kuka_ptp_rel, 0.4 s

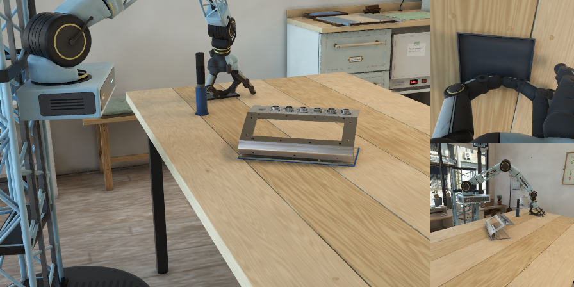R joints -39 57 22 83 -18 29 45, 527 696 13, 1 27 -96, 94 32 11, 0, tips 0 -13 158, 30 110 168, 0 9 160, -30 111 167. Torso joints 465. Camera 408 -1680 579, 3 95 -31, 100 -4 -3

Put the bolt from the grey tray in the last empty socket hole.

PTP_REL {A1 0.27, A2 -0.13, A3 0.08, A4 0.13, A5 0.03, A6 0.04, A7 -0.21}
SET_ring({ring_x 0.0, ring_y -1.5, ring_z 1.2})
